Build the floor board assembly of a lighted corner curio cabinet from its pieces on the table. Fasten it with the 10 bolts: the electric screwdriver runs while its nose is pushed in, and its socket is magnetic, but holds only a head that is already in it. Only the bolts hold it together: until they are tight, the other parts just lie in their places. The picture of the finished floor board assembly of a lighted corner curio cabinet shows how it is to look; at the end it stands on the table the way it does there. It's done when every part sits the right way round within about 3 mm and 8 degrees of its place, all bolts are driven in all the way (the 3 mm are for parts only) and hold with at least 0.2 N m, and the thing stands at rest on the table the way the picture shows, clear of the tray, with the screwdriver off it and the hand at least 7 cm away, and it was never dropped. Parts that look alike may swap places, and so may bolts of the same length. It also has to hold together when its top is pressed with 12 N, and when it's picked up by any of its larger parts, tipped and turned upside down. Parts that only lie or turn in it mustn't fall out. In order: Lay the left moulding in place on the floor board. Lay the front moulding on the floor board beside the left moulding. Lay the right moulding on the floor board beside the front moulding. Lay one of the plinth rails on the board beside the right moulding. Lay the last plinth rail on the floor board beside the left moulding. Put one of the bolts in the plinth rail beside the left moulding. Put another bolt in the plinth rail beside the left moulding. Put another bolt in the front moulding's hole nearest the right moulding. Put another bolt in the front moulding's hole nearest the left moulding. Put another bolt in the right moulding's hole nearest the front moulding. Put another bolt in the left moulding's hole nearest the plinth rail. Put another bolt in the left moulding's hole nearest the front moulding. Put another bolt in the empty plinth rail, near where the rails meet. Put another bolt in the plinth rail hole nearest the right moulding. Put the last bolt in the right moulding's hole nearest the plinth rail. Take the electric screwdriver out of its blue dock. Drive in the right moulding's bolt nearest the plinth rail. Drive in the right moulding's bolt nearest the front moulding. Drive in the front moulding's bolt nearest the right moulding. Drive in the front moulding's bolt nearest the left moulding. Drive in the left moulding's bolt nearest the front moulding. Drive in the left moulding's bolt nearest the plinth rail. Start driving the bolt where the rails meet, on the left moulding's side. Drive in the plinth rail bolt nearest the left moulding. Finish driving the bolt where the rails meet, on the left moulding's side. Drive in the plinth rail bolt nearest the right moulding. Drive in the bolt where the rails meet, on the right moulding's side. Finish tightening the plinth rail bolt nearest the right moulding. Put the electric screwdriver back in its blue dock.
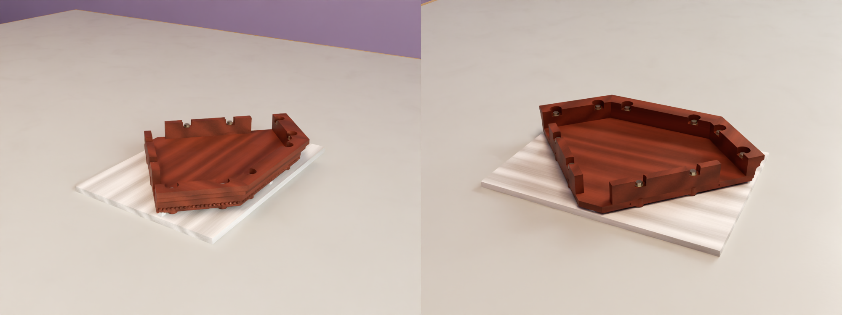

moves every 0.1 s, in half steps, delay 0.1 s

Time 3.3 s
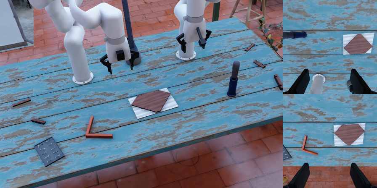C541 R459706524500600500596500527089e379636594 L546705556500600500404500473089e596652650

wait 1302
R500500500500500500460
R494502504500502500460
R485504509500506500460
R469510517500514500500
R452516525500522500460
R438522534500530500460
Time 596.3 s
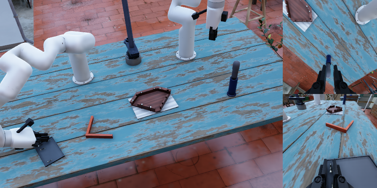C541 R363767483575551543550500413012e364692535 L570695567500600500543500590017e579647673

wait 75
R501500498
R499502497503502503500
R500504496508504506500
R500506496512504507500
R502508496511504505500
R501508498507504503500
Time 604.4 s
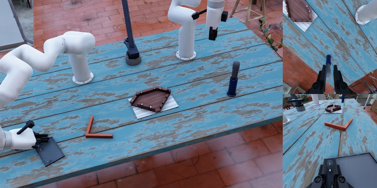C541 R363768482573551544547508412012e364694535 L570695567500600500543500590017e579647673

R498508499504502502497
R501506498500498500500
R500504500500496500500
R503500497500492500500
R502500496500488500500
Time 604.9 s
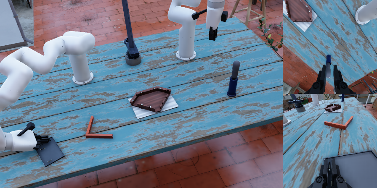C541 R363770481573551546548510413008e364697534 L570695567500600500543500590017e579647673

R503502497500486500500
R502502496500488500500
R504498495500488500500
R503502499501490498500
R501500498495494496500
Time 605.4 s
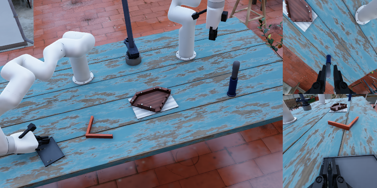C541 R364770480567551554558510419008e362706534 L570695567500600500543500590017e579647673

R499502502492498494500
R502502501489500491500
R498502504491500492500
R498504504493500495500
R501502498
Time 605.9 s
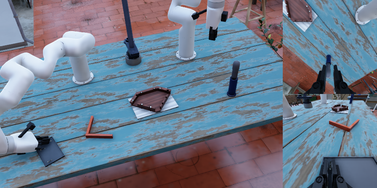C541 R364771481569551551559501419008e362704534 L570695567500600500543500590017e579647673

R500504500
R499506502
R500504500
R500500500
hold
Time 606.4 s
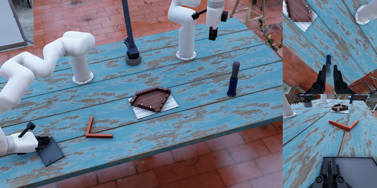C541 R364771481569551551559500419008e362703534 L570695567500600500543500590017e579647673

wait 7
R500500500500500500491
hold
hold
hold
hold
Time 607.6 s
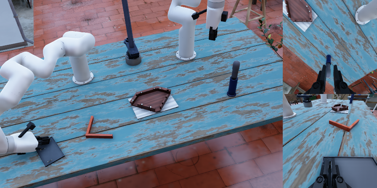C541 R364771481569551551559500419006e362703534 L570695567500600500543500590017e579647673

hold
hold
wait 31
R500496500
R500490500
R501478498
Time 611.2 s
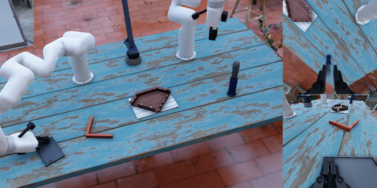C541 R364770481569551551559500419006e362702534 L570695567500600500543500590017e579647673

R506468502501502503500
R518458510499504508500
R533456519498508514500
R553464529499512522500
R568476540500514526500
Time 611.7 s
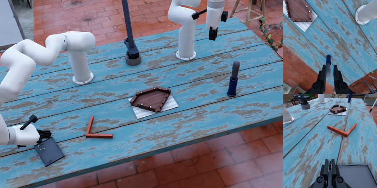C541 R369761483568556548555503417006e369687535 L570695567500600500543500590017e579647673

R580482547498516530500
R578486551498518534500e589390571
R582488552498520534500
R581486550499518532500
R578486551499518532500
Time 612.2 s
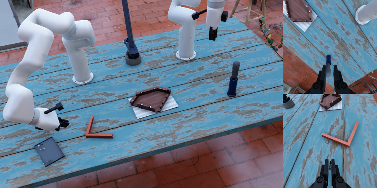C541 R388757494558572538540515410006e391656551 L570695567500600500543500590017e579646673

R585488551499518532500
R582492552499516532500
R579496554499518532500
R578496551498518534500
R580496552498518534500
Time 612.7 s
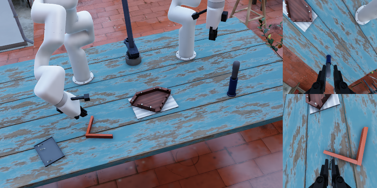C541 R411755508539588528517524404006e397641576 L570695567500600500543500590017e579646673

R583498551499518532500
R581500550499518532500
R579502549499518532500
R579500549497518532500
R580502552499518532500
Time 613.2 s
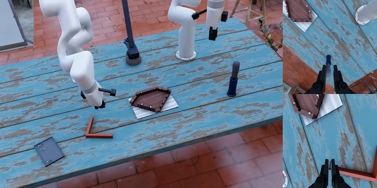C541 R432755521516596523493525403006e394636590 L570695567500600500543500590017e579647673

R582500552499518532500
R583500551499518532500
R577500548499518532500
R581500550499518532500
R583498551499520532500
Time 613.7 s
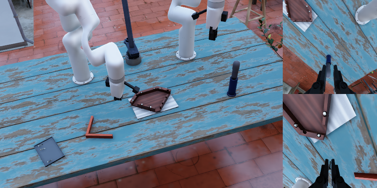C541 R453755534491597522471519406006e401637590 L570695567500600500543500590017e579647673

R577498548498520530500
R571502548499518528500
R564508545500514526500e567526492
R547516533499510522500
R532524518501508513500
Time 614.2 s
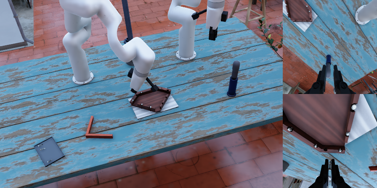C541 R472756546470592524454508412006e416642587 L570695567500600500543500590017e579647673

R518528508
R508524501
R503516499
hold
hold
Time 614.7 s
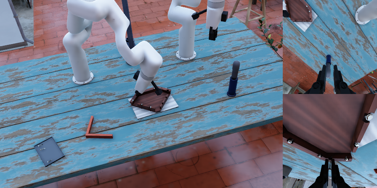C541 R475761548467591525451506413006e424646585 L570695567500600500543500590017e579647673

hold
R500500500
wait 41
R500502500499500502500
R500504500
R502506501
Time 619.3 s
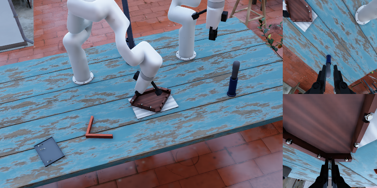C541 R475762548466591525451506413006e424646585 L570695567500600500543500590017e579647673

R502508501498500499500
R502510501
R500510500
hold
R501504498
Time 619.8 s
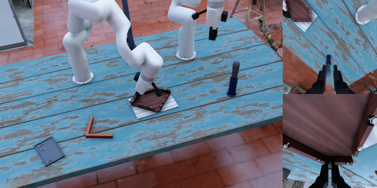C541 R476764548466591524451505413006e425647585 L570695567500600500543500590017e579647673

R500504500
R500504500
R500504500
R500504500
R500506500
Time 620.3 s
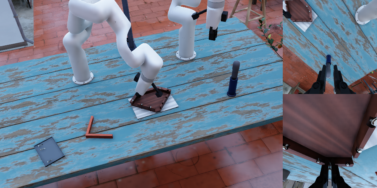C541 R476765548466591524451505413006e425647584 L570695567500600500543500590017e579647673

R500506500
R500504500
R501502498
hold
R500500500
